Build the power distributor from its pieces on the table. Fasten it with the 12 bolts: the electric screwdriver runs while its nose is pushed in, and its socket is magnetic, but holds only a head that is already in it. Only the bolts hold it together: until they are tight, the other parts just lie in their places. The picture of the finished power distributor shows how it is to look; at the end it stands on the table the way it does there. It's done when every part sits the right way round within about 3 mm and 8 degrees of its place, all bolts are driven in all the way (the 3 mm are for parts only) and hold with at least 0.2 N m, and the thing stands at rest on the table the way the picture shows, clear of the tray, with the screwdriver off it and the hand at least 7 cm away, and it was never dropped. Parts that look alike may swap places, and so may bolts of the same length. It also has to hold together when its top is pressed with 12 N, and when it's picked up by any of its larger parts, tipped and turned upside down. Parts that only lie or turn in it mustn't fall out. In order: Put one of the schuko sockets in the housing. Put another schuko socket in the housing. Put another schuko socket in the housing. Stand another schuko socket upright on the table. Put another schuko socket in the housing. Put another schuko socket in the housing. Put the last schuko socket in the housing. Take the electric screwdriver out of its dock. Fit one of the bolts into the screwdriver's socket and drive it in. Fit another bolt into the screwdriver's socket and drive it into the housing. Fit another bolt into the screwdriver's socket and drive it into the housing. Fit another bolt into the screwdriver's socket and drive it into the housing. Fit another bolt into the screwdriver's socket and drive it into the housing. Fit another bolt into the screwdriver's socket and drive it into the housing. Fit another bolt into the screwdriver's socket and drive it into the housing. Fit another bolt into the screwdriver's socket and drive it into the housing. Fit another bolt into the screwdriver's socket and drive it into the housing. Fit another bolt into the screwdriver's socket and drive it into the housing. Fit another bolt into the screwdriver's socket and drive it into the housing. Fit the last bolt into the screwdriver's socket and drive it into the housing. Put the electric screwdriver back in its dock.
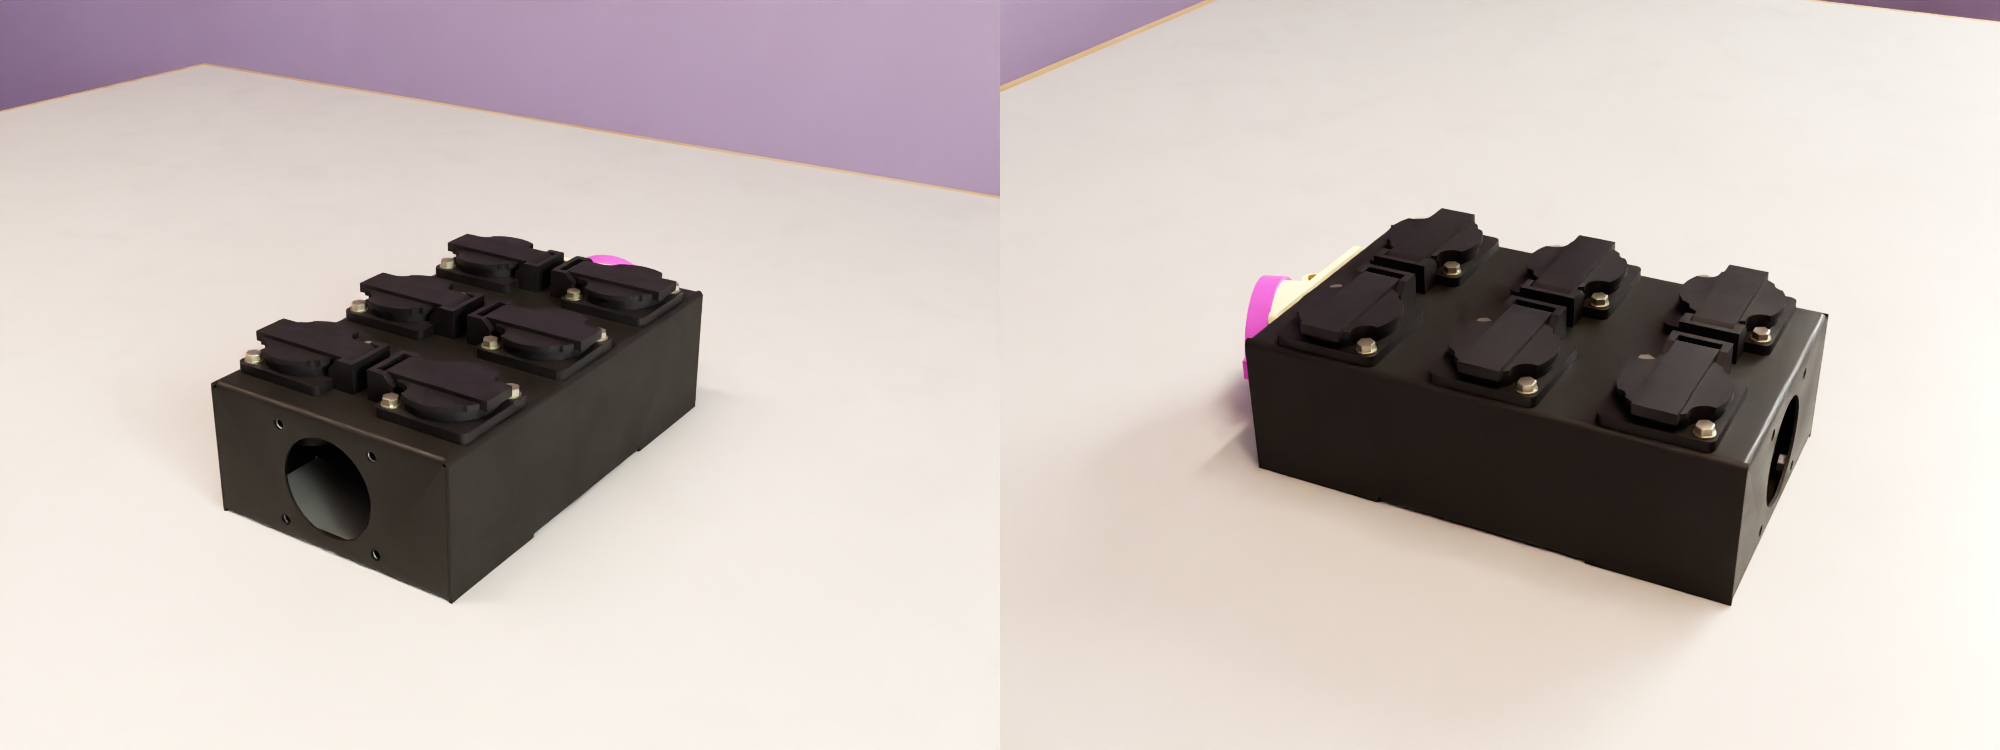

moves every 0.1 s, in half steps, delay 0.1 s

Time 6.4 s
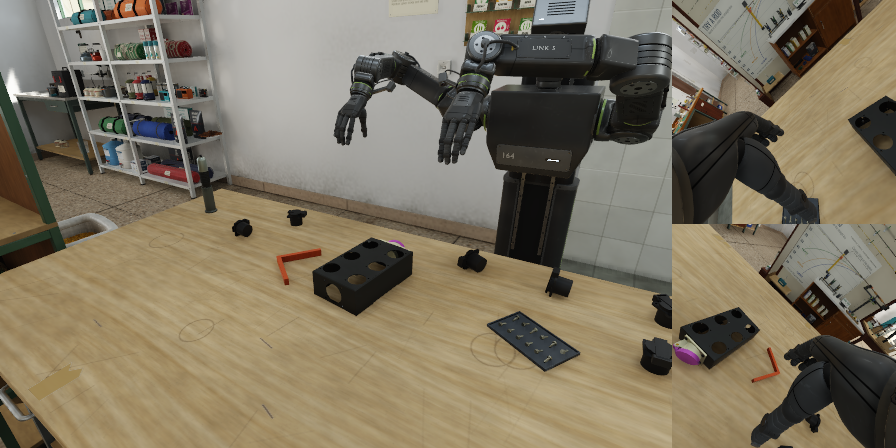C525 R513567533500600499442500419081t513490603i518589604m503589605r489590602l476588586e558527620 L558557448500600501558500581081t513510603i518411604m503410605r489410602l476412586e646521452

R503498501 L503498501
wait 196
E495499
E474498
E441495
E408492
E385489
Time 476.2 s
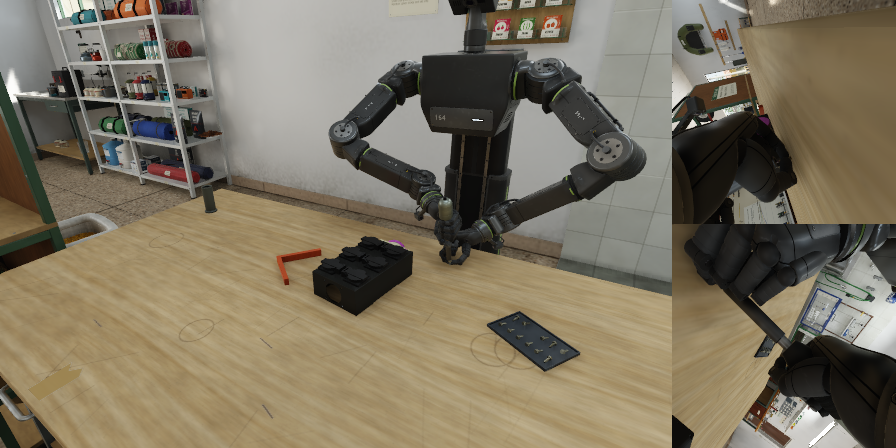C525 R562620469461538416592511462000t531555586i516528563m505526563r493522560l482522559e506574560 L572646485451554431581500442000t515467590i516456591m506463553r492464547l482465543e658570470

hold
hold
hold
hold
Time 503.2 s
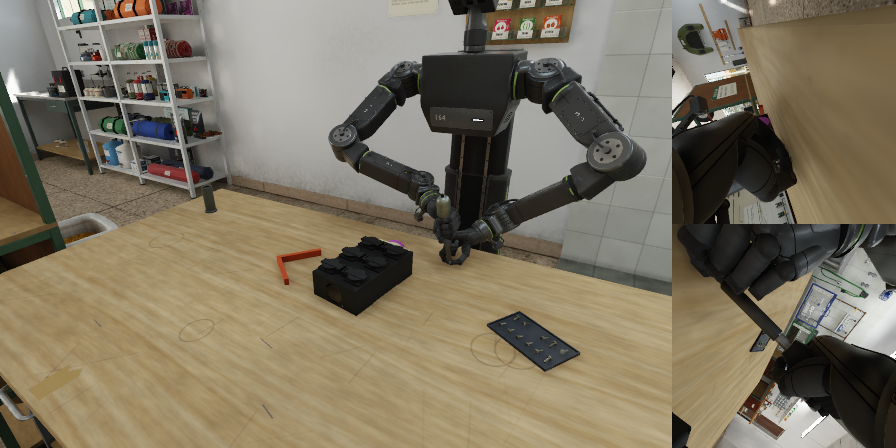C525 R561619469460534415591507460000t531555585i516528563m505526563r493522560l482522559e506577563 L572646485451554432581500442000t515467590i516456592m506463553r492464547l482465543e658570470

R502500503
R502500503
R501500502
R501502502t498504498
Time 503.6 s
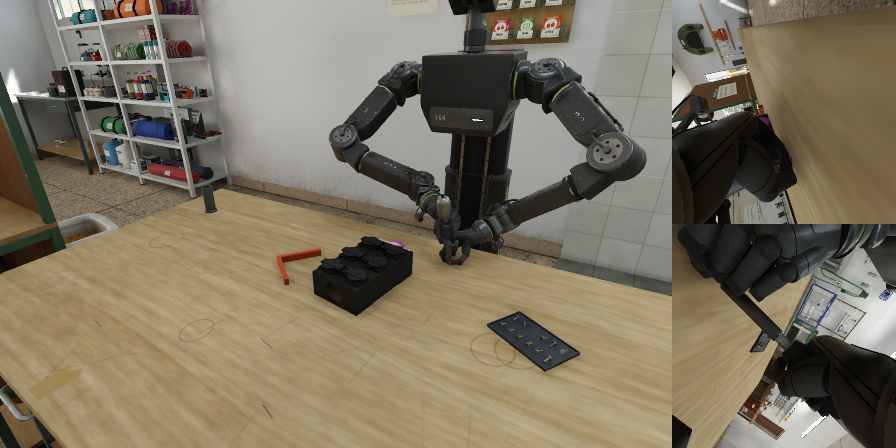C525 R561619469460534415591507460000t531555585i516528563m505526563r493522560l482522559e506577563 L572646485451554432581500442000t515467590i516456592m506463553r492464547l482465543e658570470

hold
R501504502
R500504503r498514481
R500504503
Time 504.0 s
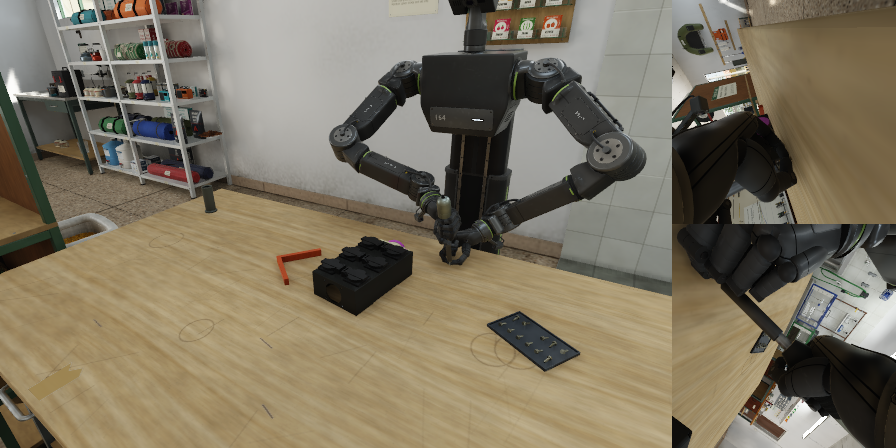C525 R562619468460535415591507460000t531555586i516528563m505526563r493522560l482522559e507577563 L572646485451554431581500442000t515467590i516456592m506463553r492464547l482465543e658570470

R500504503
hold
hold
hold
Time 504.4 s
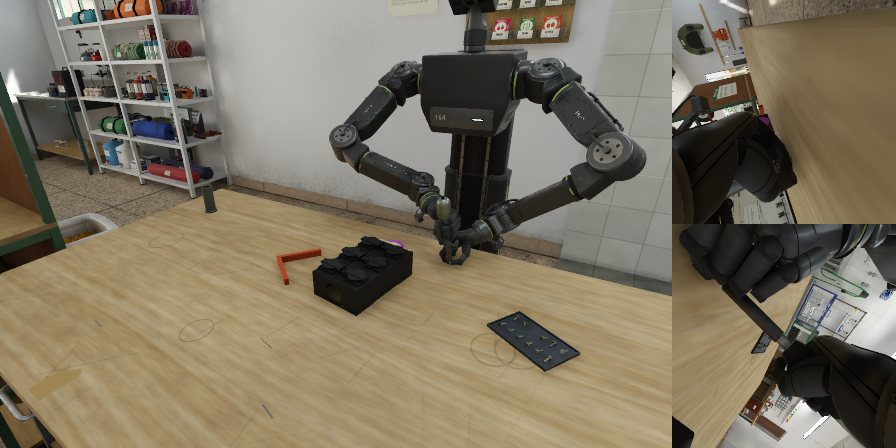C525 R562620468460535415591507460000t531555586i516528563m505526563r493522560l482522559e507578563 L572646485451554431581500442000t515467590i516456592m506463553r492464547l482465543e658570470

R501502502
Rt497505497m499512484r498514482
R501500504
hold
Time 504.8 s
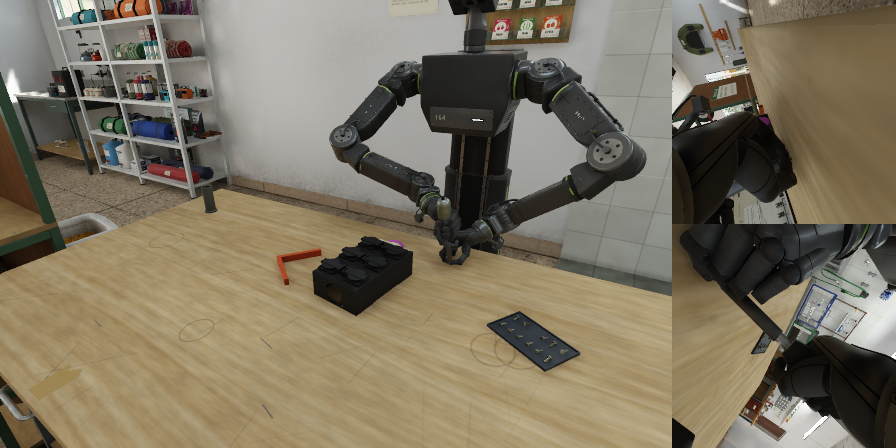C525 R562620468460535415591507460000t531555586i516528563m504526563r493522560l482522559e507578563 L572646485451554431581500442000t514468590i516456592m506463553r492464547l482465543e658570470

R498500507
hold
R498500504
R497502502
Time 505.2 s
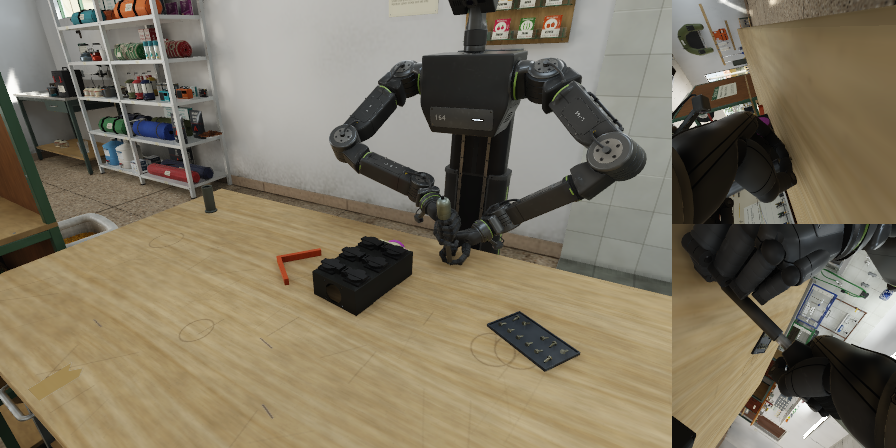C525 R561620469460535415591507460000t531555585i516528563m504526563r493522560l482522559e507578564 L572646485451554432581500442000t514468590i516456592m506463553r492464547l482465543e657570470

R498502501
R500502500
hold
R503500500m500512484
hold
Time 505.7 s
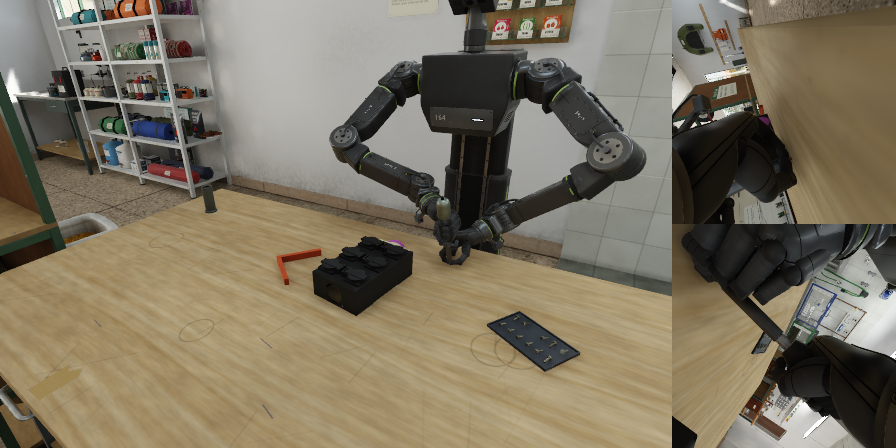C525 R562620469460535415591507460000t531555585i516528563m504526563r493522560l482522559e507578563 L572646485451554431581500442000t514468590i516456592m506463553r492464547l482465543e657570470

hold
R500500503
hold
R500502503
Rt498504498 Lt501494497
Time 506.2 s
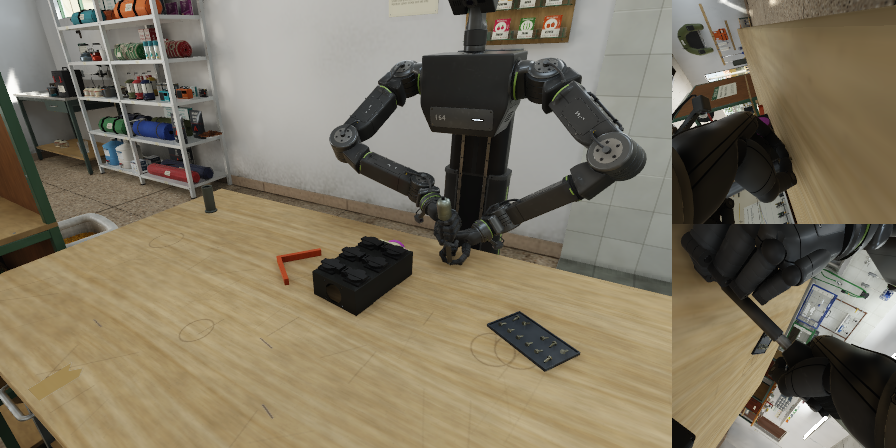C525 R562620469460535415591507460000t531555586i516528563m504526563r493522560l482522559e507578563 L572646485451554431581500442000t514468590i516456592m506463553r492464547l482465543e658570470

hold
R500500503
R501498504
R501496504r499514482 Lt501494498
Rt498505497
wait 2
Rm500512484
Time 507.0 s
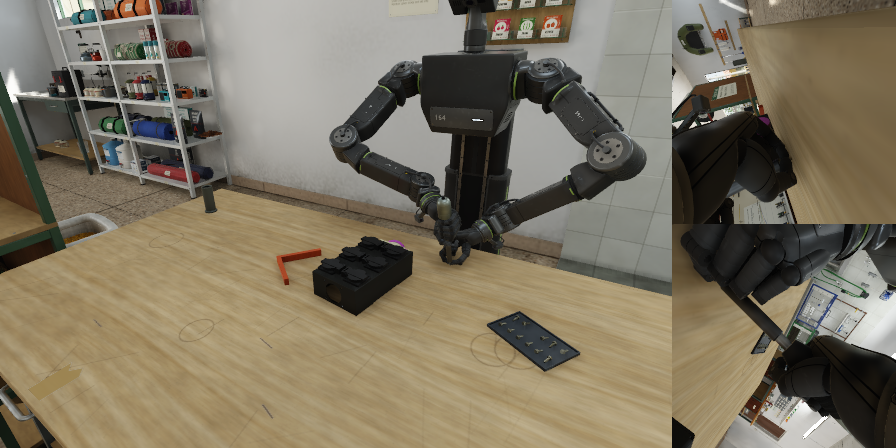C525 R562620469460534415591507460000t531555586i516528563m505526563r493522560l482522559e507578563 L572646485451554431581500442000t515467590i516456592m506463553r492464547l482465543e658570470

hold
hold
hold
hold
Rr498514482
hold
Ri501509482 Lt501494497
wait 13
Li501505496
hold
Ri502509482
hold
hold
hold
Rl500511479
Rt497505497
hold
hold
hold
hold
Rl499511479
hold
hold
hold
hold
hold
hold
hold
Rt498505497
Rl499510480
hold
hold
hold
hold
hold
hold
hold
hold
hold
hold
hold
Rl499510479
hold
hold
hold
hold
Rt498504498
hold
Rr499514482
hold
hold
hold
Rl500511479
hold
hold
Rr498514482
Li501505497
hold
Rt498505497
hold
hold
hold
Rl499510479
hold
hold
hold
Rt497505497
hold
hold
hold
L498500501t501497498i501503498
Lt500499500i500501500
Lt500501500i500499500
Lt500502500i500498500
Lt500502500i500497500
Lt500502500
Lt500504500i499496500
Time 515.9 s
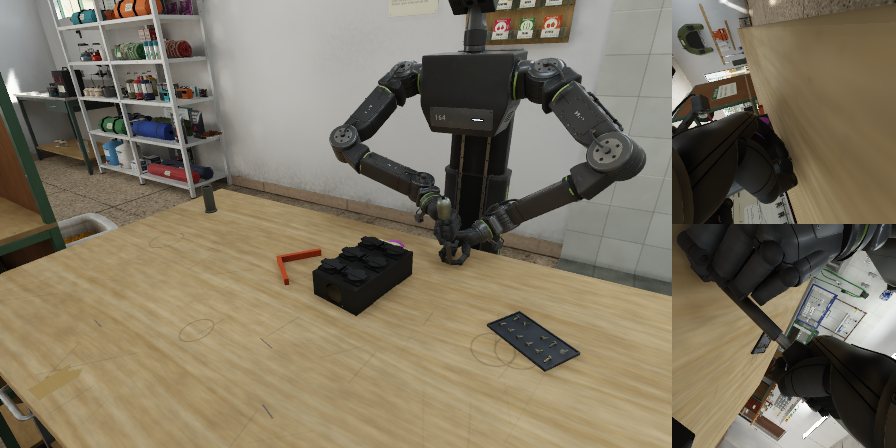C525 R562620469460535415591507460000t531555585i516528563m505526563r493522560l482522559e507578563 L572646485451554431581500442000t515469590i516454591m506463553r492464547l482465543e657571470

R501498504
R500494503 Lt500502500i499496500m500501504r500500501l500500502
R498490501 Lm500500505r500503503l500501503
R497484500 Lm500500505r500502505l500502505
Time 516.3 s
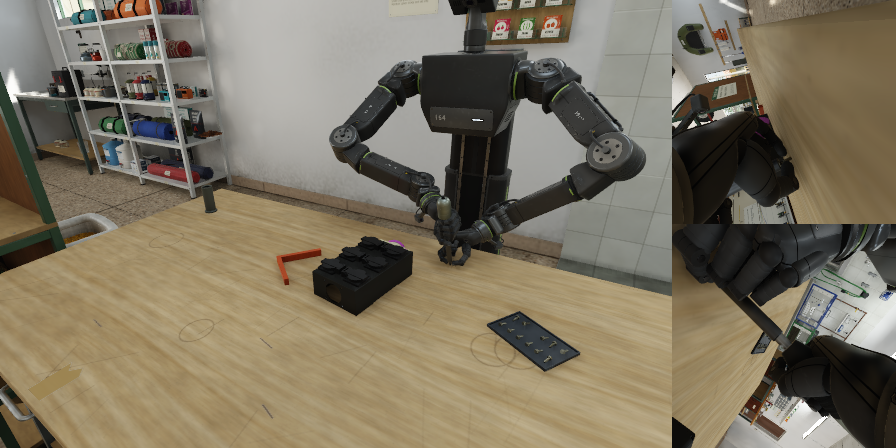C525 R562620469460534415591507460000t531555585i516528563m505526563r493522560l482522559e507578564 L572646485451554432581500442003t515472590i515450591m506463555r492464548l482465544e657571470

R498476497e492482489 Lm499500505r500501503l500501503
R494468495 L504490505m499500504r500500502
R488458487l499510478 L507474510m500500502r500500502l500500501
R476446481500502500500t498505497 L512460509500496500500m500500502
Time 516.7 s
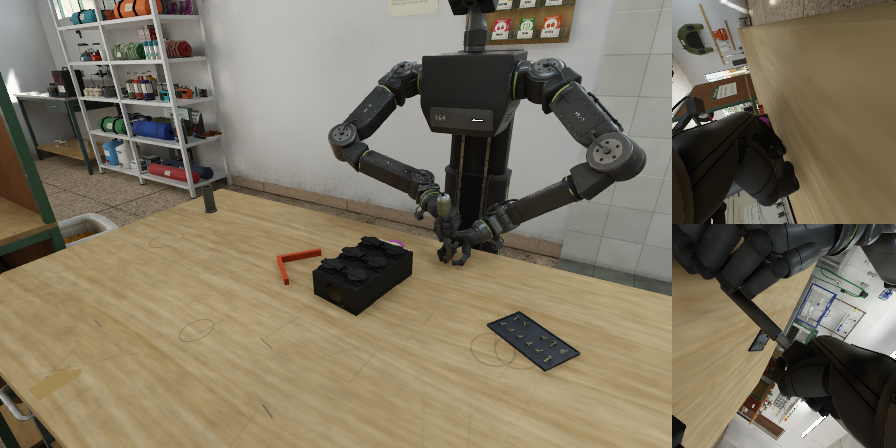C525 R561616468460534415591507460000t531555585i516528563m505526563r493522560l482522559e505575562 L572645485451554432581500442004t514473590i515448592m505463561r492466552l482467547e658570469

R463432480498504501500 L514456505504488499500r500500503l501500503
R446420485497508502500 L513464490510474497500t500501500
R428408491496510505500e459428505 L515476469518452494500e500492497
R412410493495514506500 L516488451522436493500i500499500
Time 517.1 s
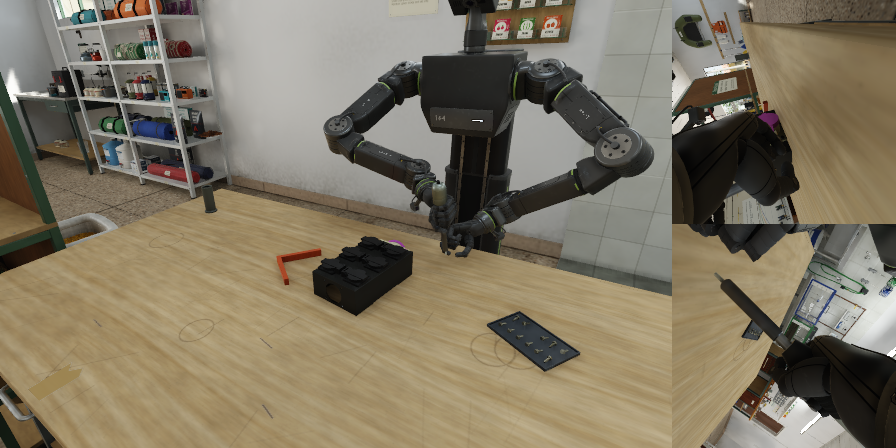C525 R553603464456532416590508457000t531555585i516528563m505526563r493522560l482522559e500566561 L575639484461558429588502453005t514473590i515448592m505464562r492466555l482467550e661567469

R402422496493516508500l500511478 L516494438526426491500
R390444497492520509500 L518496434528422494500t500501500e483502498
R382464495492522509500 L519494431530420497500
R374482494491522512500e477486537 L520494430530418503500
